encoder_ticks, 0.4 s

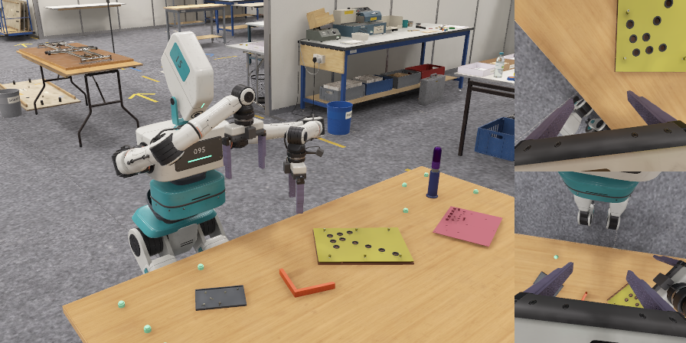R joints 112 0 -68 78 -71 115 -94, 370 46 272, 0 0 -100, 0 100 0, 128. L joints 96 58 -82 116 -81 101 -61, 400 250 98, 0 0 -100, 87 -50 0, 128. Torso joints 210. Base. Camera 1672 -882 925, -74 56 -38, 61 79 -2
3326,2045,1275,2930,1240,3354,983,128,3144,2703,1119,3363,1126,3194,1355,128,210,0,0,2048

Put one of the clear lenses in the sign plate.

3340,2102,1215,2983,1276,3304,1023,128,3142,2703,1118,3364,1125,3192,1356,128,211,0,0,2048
